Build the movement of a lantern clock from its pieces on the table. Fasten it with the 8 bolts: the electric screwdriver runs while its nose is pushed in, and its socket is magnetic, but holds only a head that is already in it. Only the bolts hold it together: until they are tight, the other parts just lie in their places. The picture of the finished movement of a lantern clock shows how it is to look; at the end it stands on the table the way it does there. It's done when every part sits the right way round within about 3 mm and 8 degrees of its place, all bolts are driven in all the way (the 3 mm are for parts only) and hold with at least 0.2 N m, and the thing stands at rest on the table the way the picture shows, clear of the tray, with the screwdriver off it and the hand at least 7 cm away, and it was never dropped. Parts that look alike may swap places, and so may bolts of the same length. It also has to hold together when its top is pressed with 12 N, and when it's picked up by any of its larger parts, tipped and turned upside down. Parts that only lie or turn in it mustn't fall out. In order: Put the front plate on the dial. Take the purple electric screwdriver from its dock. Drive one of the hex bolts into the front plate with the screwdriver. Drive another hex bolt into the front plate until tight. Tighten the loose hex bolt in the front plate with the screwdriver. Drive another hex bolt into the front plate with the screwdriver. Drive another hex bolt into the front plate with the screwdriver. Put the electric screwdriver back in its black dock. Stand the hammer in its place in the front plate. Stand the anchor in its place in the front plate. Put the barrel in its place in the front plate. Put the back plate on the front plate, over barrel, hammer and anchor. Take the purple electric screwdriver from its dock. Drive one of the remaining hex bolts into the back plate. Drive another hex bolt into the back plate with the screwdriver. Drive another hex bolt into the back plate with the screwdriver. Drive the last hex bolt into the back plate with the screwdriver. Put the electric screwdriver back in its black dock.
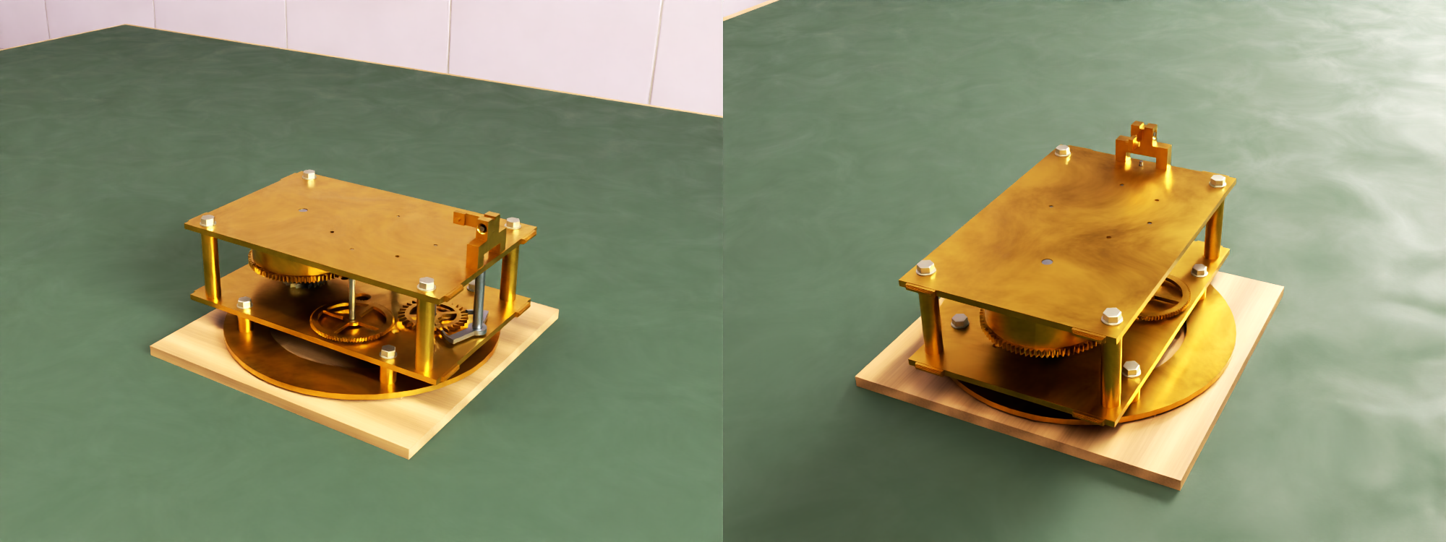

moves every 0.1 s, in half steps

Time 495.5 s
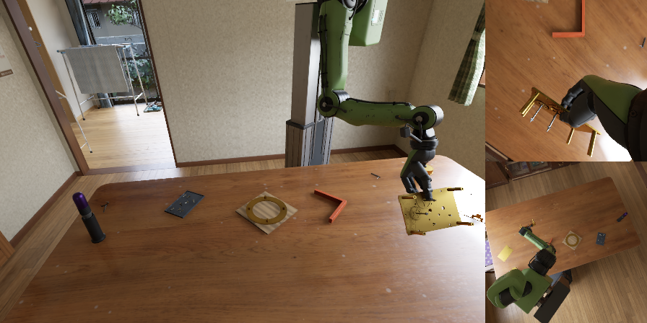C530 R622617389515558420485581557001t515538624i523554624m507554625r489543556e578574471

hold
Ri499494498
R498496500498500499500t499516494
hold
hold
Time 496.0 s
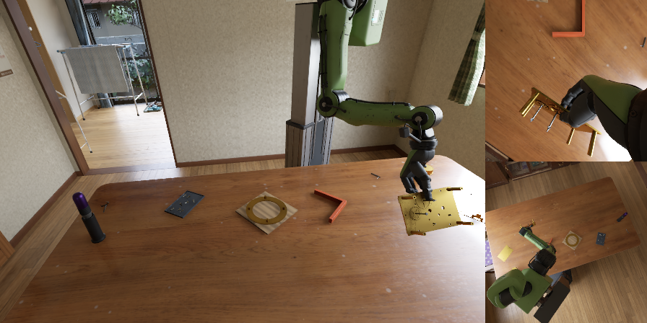C530 R622618389515558420486581556001t515538624i524554624m507554625r489543556e578574471

hold
hold
hold
hold
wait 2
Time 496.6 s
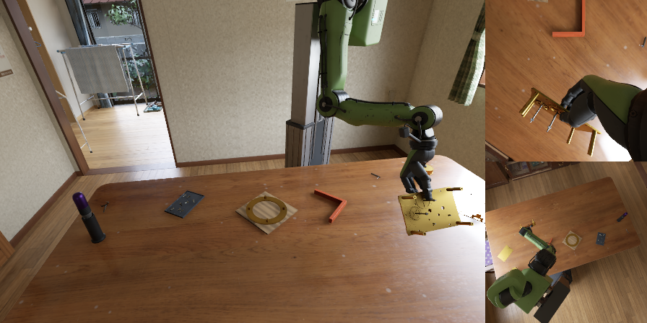C530 R622618389515558420486581556001t515538624i524554624m507554625r489543556e578574471

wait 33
Rt500516493
hold
hold
hold
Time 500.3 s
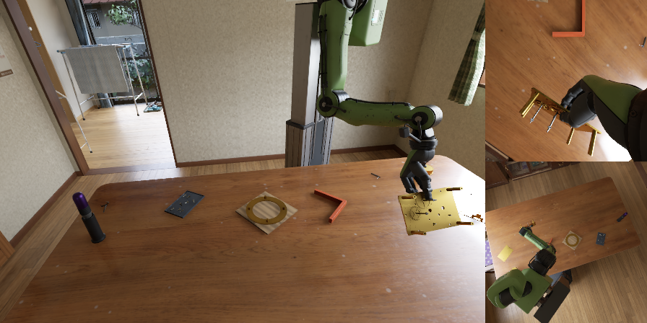C530 R622618389515558420486581556000t515539623i524554624m507554625r489543556e578574471

Rt500515494
hold
hold
hold
hold
hold
Rt499515494
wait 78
Rt498515495
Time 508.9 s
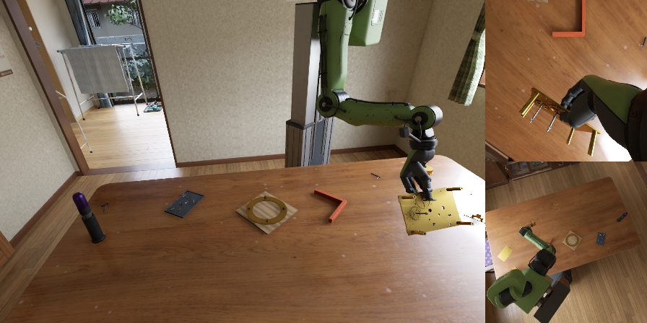C530 R622618389515558420486581556000t515539623i524554624m507554625r489543556e578574471

hold
hold
Rt499515494
hold
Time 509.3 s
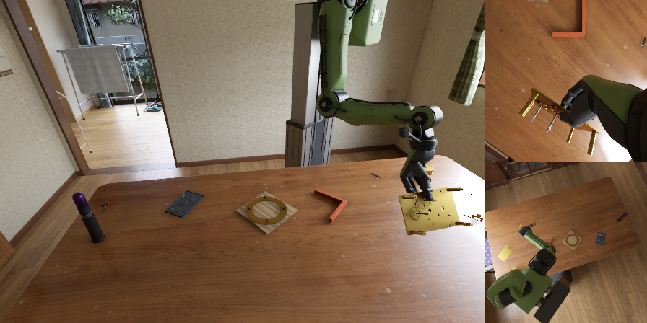C530 R622618389515558420486582556001t515538624i524554624m507554625r489543556e578574471

hold
hold
hold
hold
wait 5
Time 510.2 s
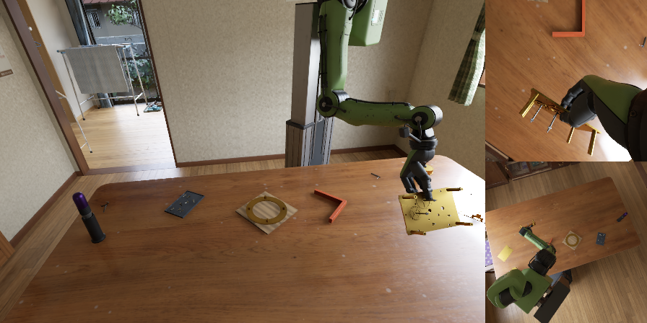C530 R622618389515558420486582556001t515538624i524554624m507554625r489543556e578574471

Rt500515494 B494500500
B483500500
B469500500
B457500500
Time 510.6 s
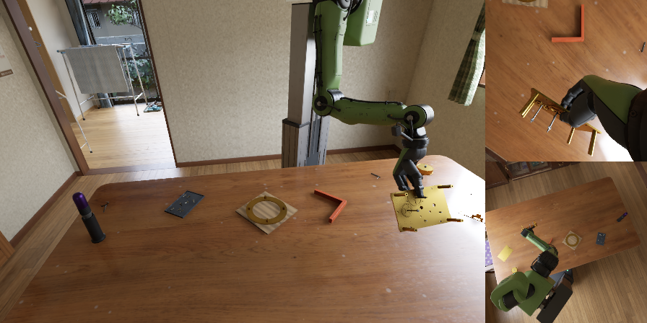C530 R617618395515558420486581556001t515538624i524554624m507554625r489543556e574574476

B446500499
B439500499
B436500499
B436500500
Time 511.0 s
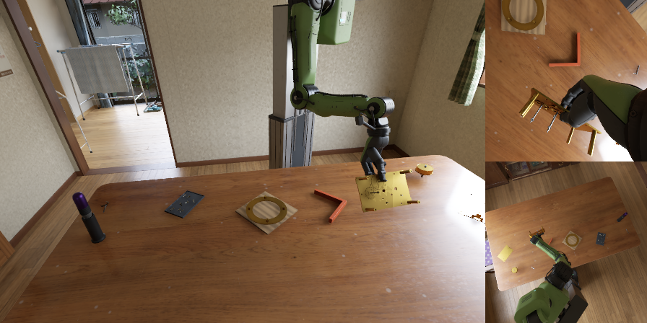C530 R600617416515558420486582556001t515538624i524554624m507554625r489543556e558574495

B438500500
B443500500
B451500500
B462500500
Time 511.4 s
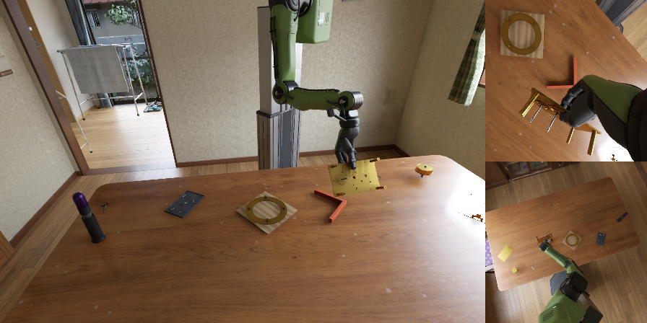C530 R585617434515558420486582556001t515538624i524554624m507554625r489543556e543574514

B475500500
B489500500
R507500496 B498500506
R518500497500496500500 B501500517
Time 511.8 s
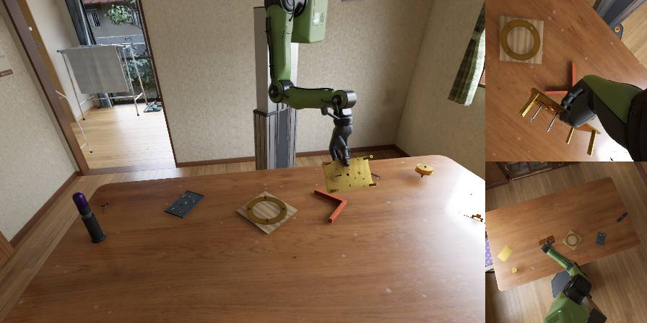C530 R584617437516558420485581556001t515538624i524554624m507554625r489543556e539574519

R532496502501492498500 B501500531
R543494507501488498500 B500500544
R547494515501486496500 B500500556
R547496515501488496500 B500500565
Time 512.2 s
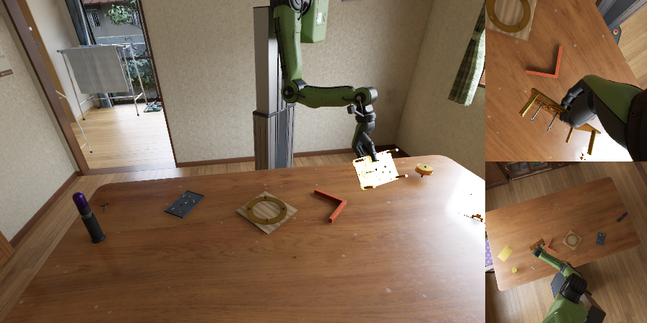C530 R613617444535559427475581553000t515538624i524554624m507554625r489543556e552574517

R541496514501488498500 B500500572
R532498512501490498500 B500500576
R522496513501494498500 B500500578
R513494511500496498500 B500500577
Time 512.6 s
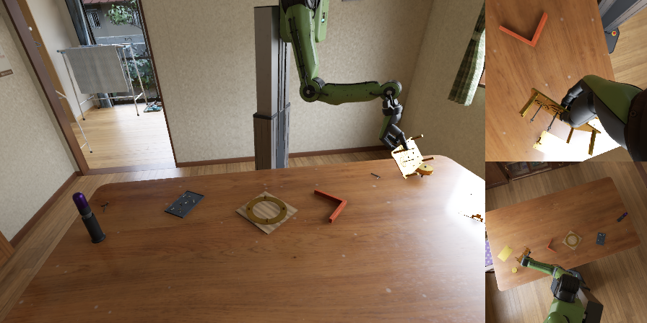C530 R649617462554560441462580546000t515538624i524554624m507554625r489543556e571574519

B500500574
R493496498498502500500 B500500569
R485498491498504500500 B500500561
R479498483496506501500 B500500551
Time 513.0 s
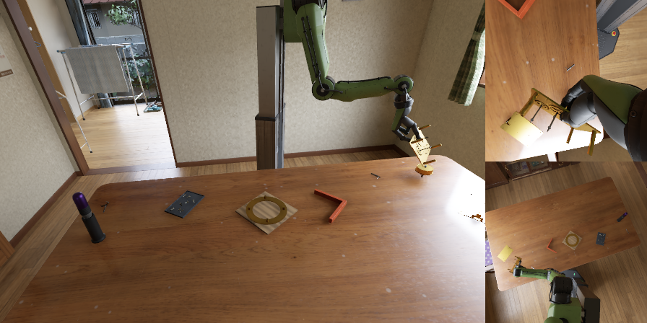C530 R669618480564560451454580538000t515538624i524554624m507554625r489543556e583574522

R471496476496508501500 B500500539
R466496472494512500500 B500500526
R462496466494514500500 B500500512
R459498463494514501500 B504500498
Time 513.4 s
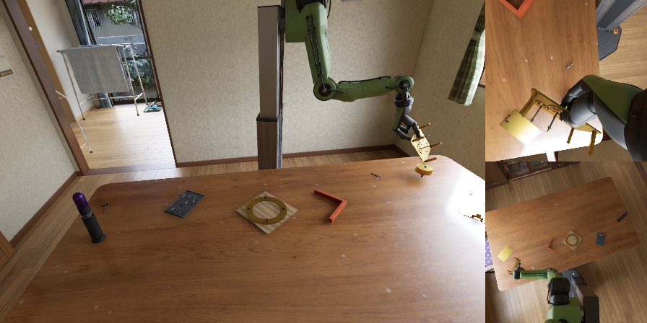C530 R669617481562559448454581536000t515538624i524554624m507554625r489543556e584574520

R455498462494514501500 B513500484
R457498461494516500500 B524499471
R459500463494516501500 B535499459
R463502468494514501500 B544498449
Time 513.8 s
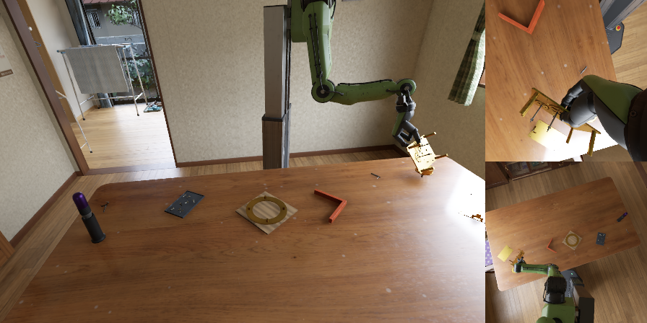C530 R659617461550557434461582542000t515538624i524554624m507554625r489543556e581574512

R464502474494512501500 B552497439
R463500478494510501500 B559496430
R465498484496510501500 B564496426
R473500490496508501500 B567495423
